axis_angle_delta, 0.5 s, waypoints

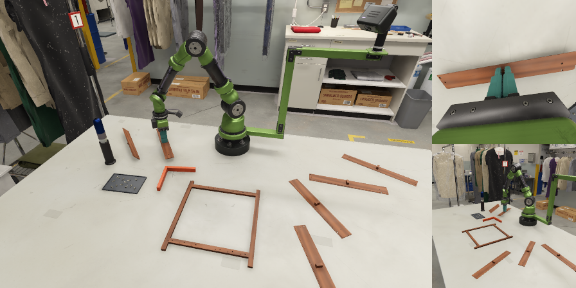R 60 -328 31, 0 -1 -100, 83 55 0, 7. Camera 987 174 691, -80 -21 -56, -24 97 -2

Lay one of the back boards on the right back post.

position: 9.0 0.9 3.5; rotation: -0.01 0.00 1.00 32.9; gripper: 0.0
